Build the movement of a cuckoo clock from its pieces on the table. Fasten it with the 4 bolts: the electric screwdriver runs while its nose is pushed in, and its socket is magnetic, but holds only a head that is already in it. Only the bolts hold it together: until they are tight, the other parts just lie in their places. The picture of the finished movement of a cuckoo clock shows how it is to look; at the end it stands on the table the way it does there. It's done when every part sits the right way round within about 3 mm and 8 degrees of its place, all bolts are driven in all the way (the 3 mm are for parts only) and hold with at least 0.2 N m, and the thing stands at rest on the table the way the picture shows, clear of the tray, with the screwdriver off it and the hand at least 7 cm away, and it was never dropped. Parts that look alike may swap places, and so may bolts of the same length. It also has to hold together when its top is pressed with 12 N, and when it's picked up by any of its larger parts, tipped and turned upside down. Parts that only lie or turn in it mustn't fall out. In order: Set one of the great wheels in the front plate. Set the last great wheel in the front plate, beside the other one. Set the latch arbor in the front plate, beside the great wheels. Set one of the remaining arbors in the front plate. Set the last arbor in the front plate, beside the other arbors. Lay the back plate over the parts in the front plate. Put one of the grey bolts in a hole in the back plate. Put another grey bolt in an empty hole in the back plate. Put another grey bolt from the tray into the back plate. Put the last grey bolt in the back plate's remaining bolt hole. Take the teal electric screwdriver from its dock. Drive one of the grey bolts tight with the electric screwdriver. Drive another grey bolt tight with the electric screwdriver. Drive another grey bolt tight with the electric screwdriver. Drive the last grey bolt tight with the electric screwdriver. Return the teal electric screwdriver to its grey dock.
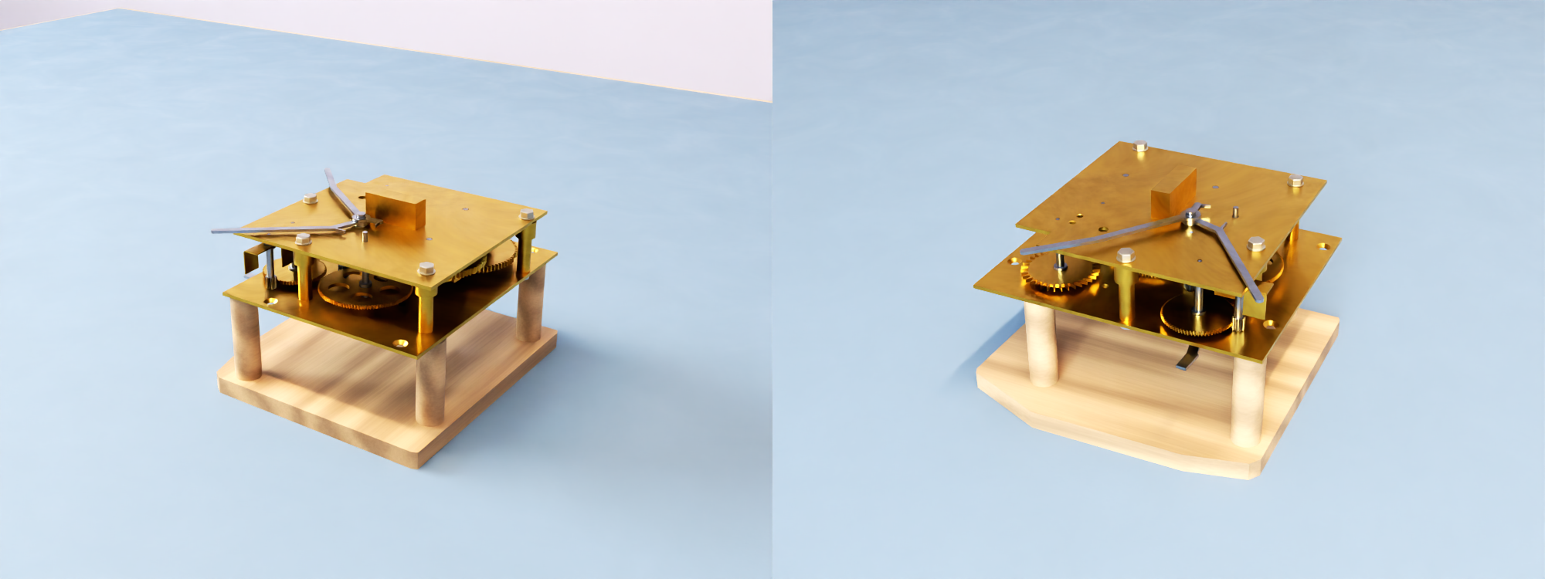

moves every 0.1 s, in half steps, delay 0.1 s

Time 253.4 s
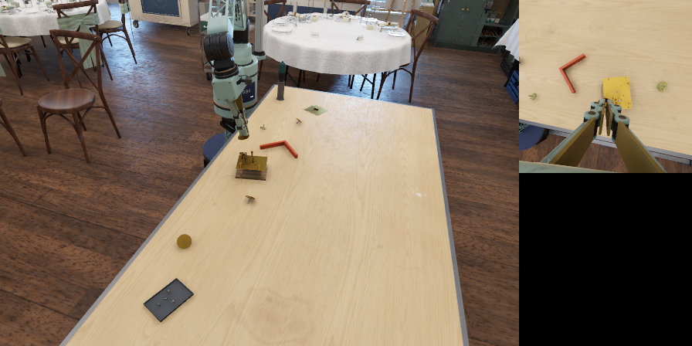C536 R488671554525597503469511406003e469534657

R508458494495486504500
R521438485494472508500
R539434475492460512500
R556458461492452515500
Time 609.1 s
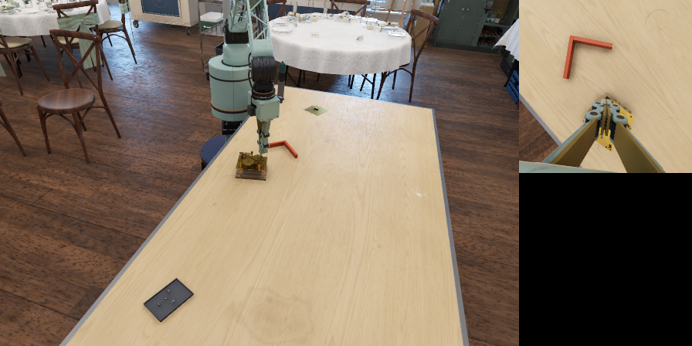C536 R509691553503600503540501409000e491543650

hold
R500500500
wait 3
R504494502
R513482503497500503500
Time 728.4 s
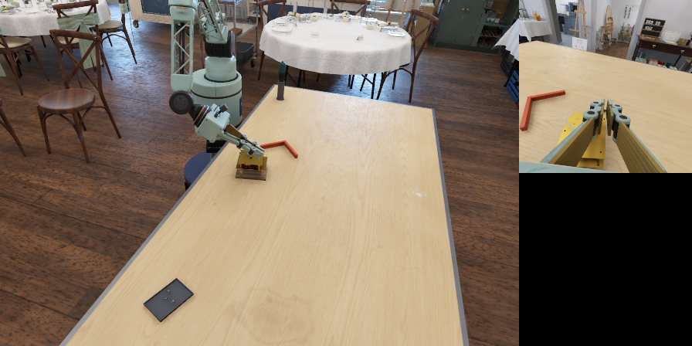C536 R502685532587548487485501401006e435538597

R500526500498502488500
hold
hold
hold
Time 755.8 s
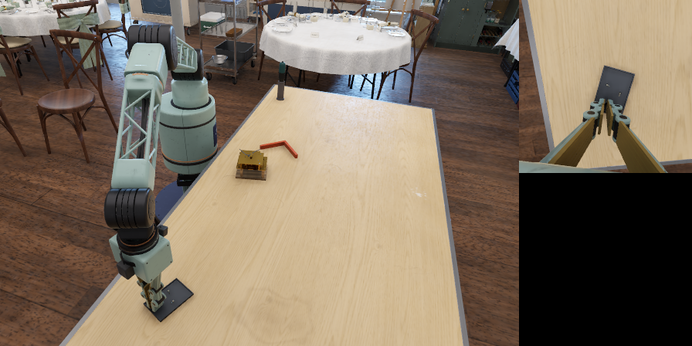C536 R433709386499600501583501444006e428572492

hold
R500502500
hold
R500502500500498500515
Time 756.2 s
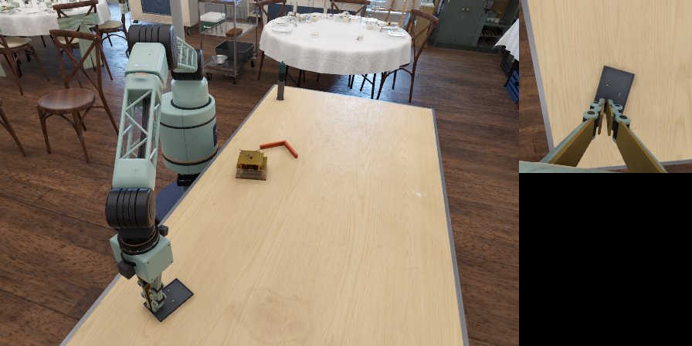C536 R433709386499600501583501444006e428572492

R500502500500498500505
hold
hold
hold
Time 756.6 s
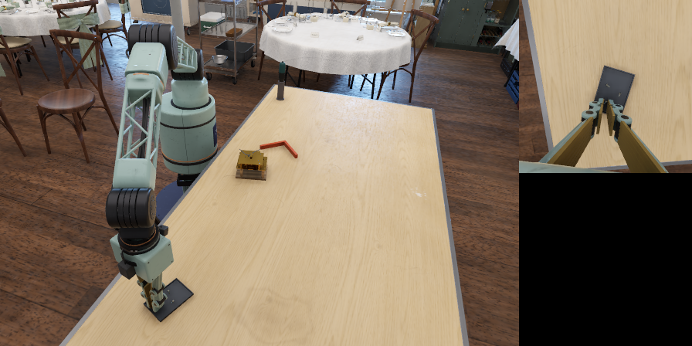C536 R434709386499600501583501445011e429572492

hold
hold
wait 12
R502492506500506500500
R509480514500512500500
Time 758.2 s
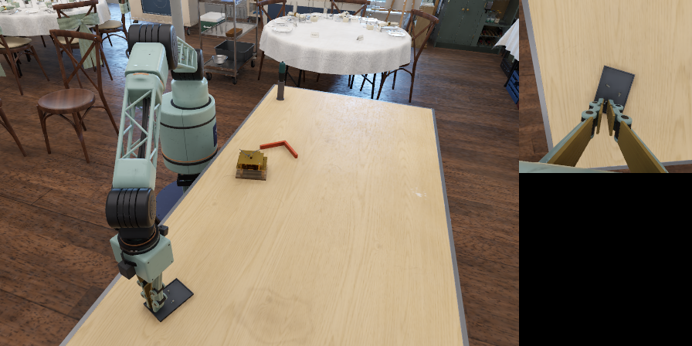C536 R434709387499600501582501443011e429571492

R518478521500518500500
R524490529502524499500
R519498526502520499500
R507498512500510500500
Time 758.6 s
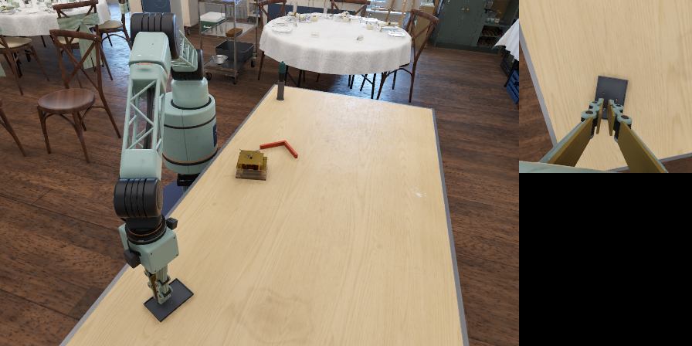C536 R438706392500600500573500432011e431564496

hold
R502500499503500500500
hold
hold
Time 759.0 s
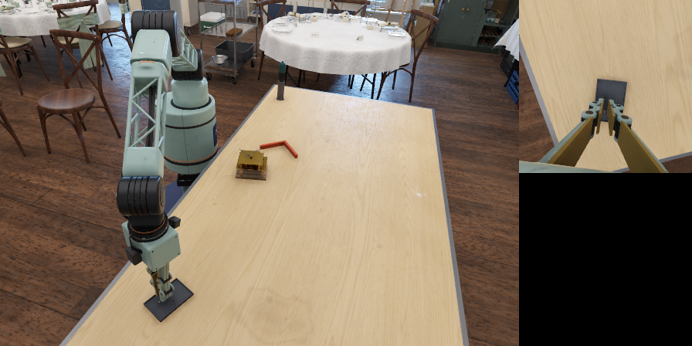C536 R438706392499600501572501431011e431564496

hold
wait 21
R500502500500502500500
R497506497500506500500
R495510491500510500500
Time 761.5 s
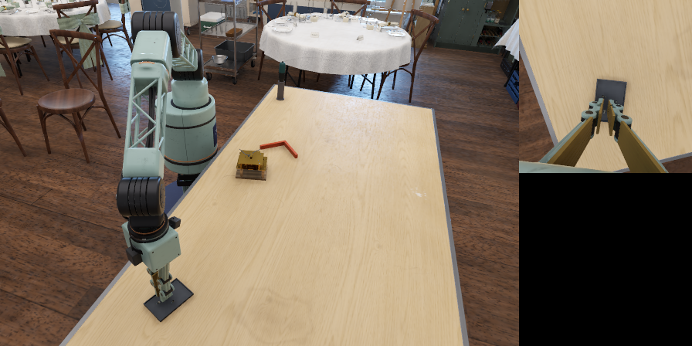C536 R438706392499600501571501430011e431565495

R495510491500510500500
hold
hold
hold
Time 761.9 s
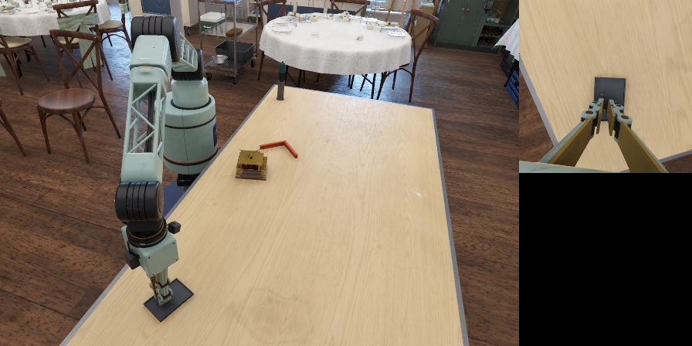C536 R437708390499600501567501426011e431567494

hold
hold
R500502500
R500506500
R502508499
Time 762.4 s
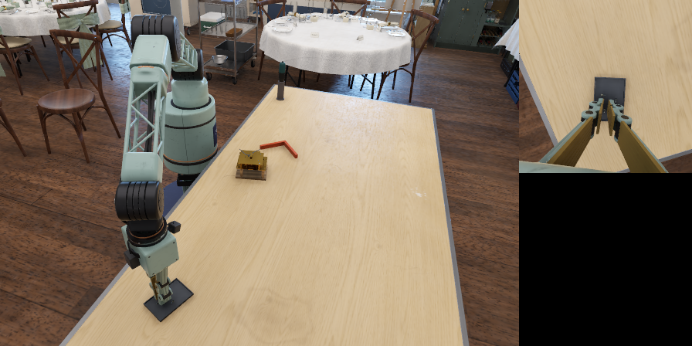C536 R437708391499600501568501426011e431567494

R502510499
R500510500
R500510500
R500500500
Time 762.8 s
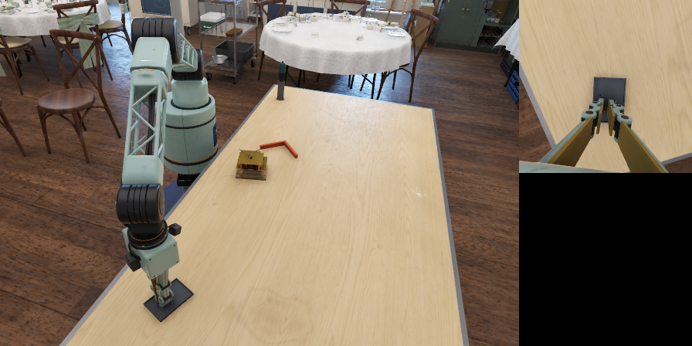C536 R437710390500600501568501426011e431568494

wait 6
R500500500500500500489
hold
hold
hold
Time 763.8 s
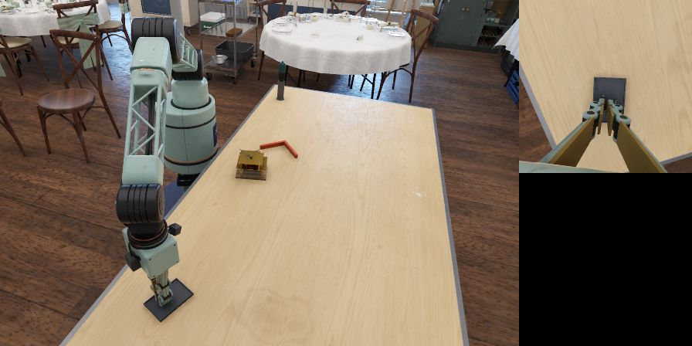C536 R437709390499600501568501426006e431568494

hold
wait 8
R500494500
R500472500
R500452500
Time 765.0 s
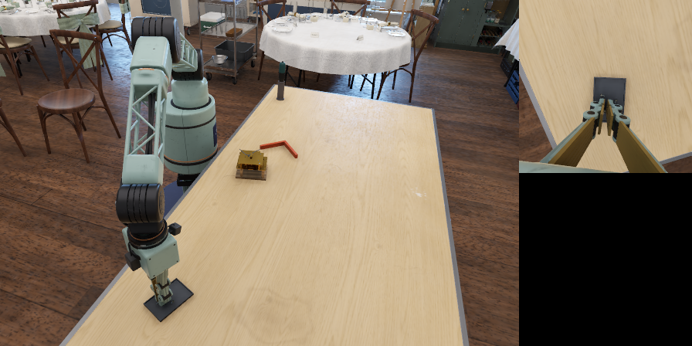C536 R437707390499600501568501426006e431566495

R500446500
R500460500
R500478500
hold
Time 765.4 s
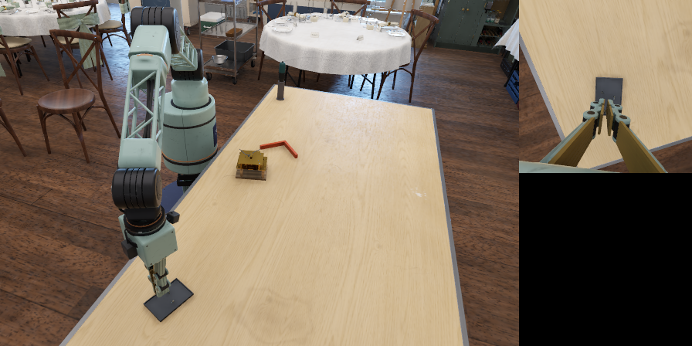C536 R437698390499600501568501426006e431562497

hold
hold
R498500501
B501503500
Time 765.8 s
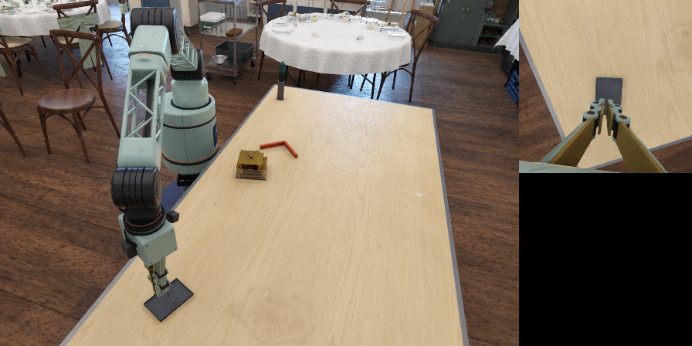C536 R437698390499600501568501426006e431562497

B504510500
B508519500
B513529500
R500498500497500500500 B517538500
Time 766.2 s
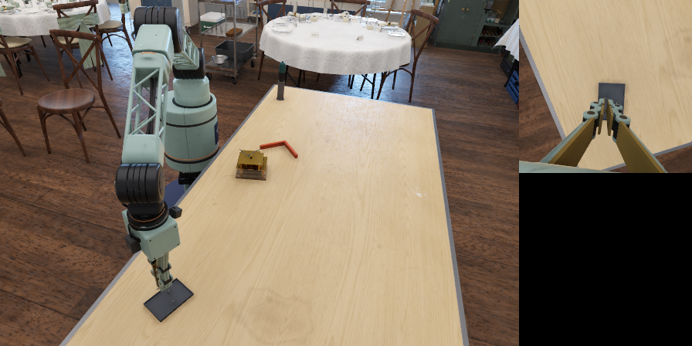C536 R440698398500600502567501426006e433563504

R501498502 B520546500
B522551500
B525556501
R500500500 B527559501
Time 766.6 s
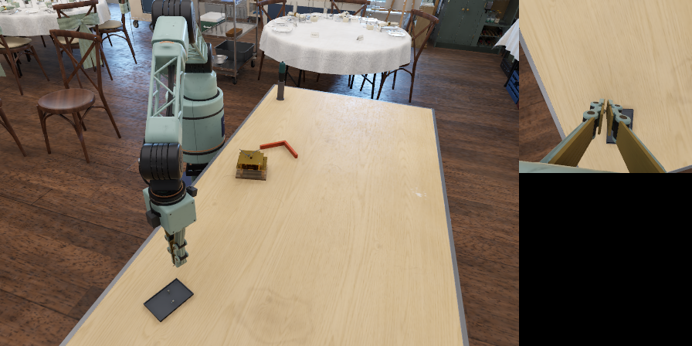C536 R448698421500600501568501426006e441562527

B527561500
B526561500
B526560500
B525556500
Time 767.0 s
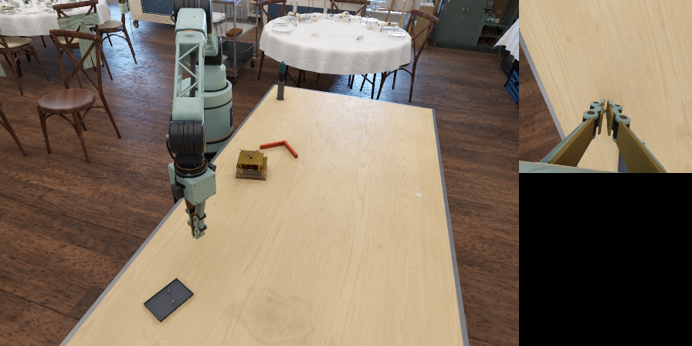C536 R458698448500600500568500426006e451561555

B523551500
B520545500
B517539500
B514531500
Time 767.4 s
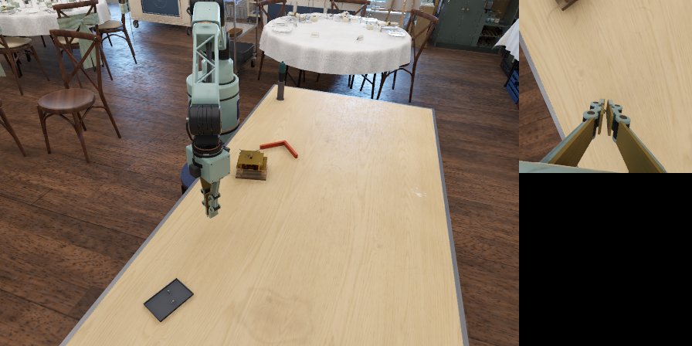C536 R465698469500600500568500426006e458561576

B510521501
R499502498503500500500 B505511501
R499502498
hold
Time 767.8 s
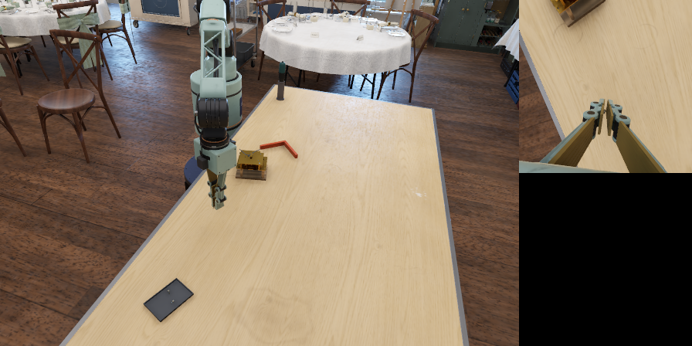C536 R468698476499600501568501426006e461562582

hold
hold
hold
hold
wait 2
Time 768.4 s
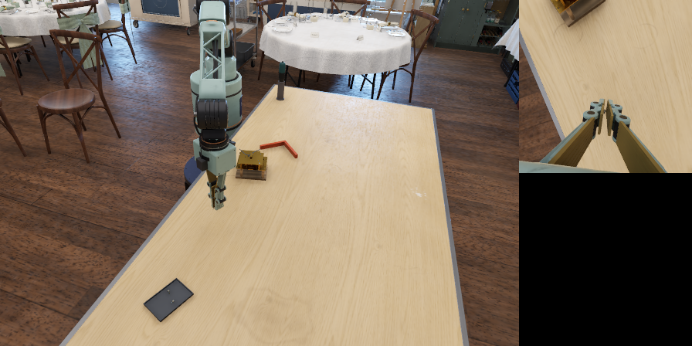C536 R468698475500600501568501426006e461562581

hold
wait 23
R504488505
R509468511502502496500
R523458530505506488500
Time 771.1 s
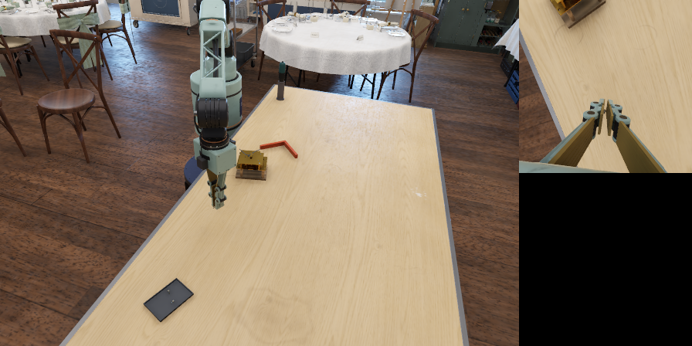C536 R469695477500600501567501426006e461560583

R540466558509512477500
R554474577511520467500
R559478586515526459500
R560482588518530453500
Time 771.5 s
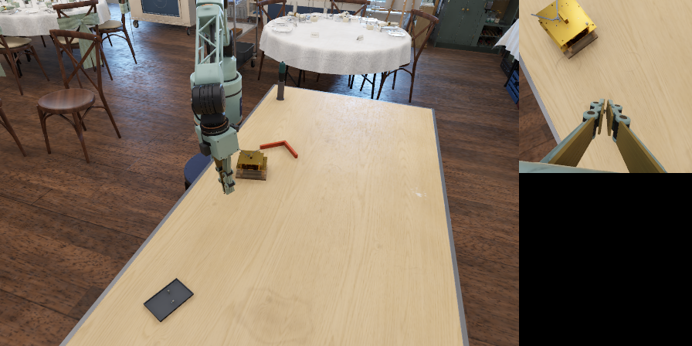C536 R480689492521598505556492417006e458547590

R559482586520536452500
R559480583520540455500
R561482585518542456500
R562482586518544459500
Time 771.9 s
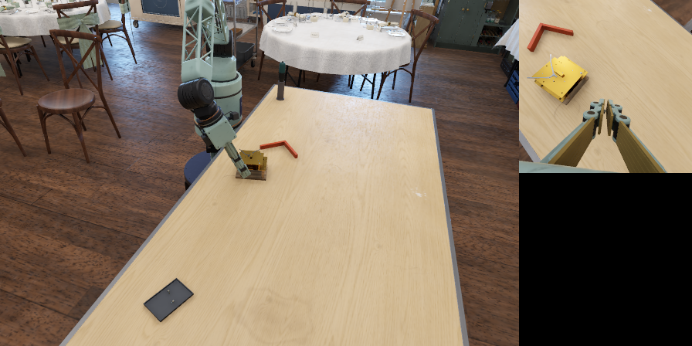C536 R494685510551586504525489404006e451536598

R558482585517544465500
R555484582517540473500
R553486576513534481500
R545488564511524488500
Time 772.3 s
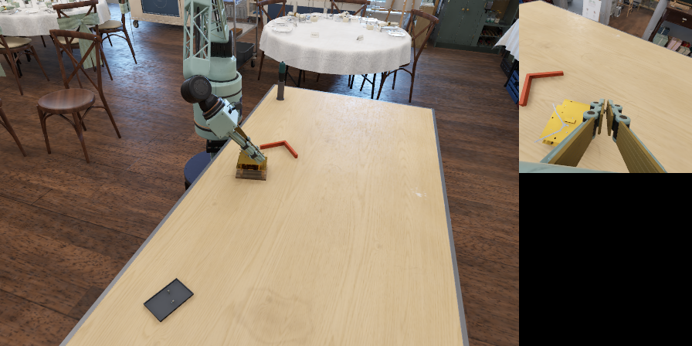C536 R506682528567574492492496400006e450525607

R534492550508516491500
R521496532508508494500
hold
hold
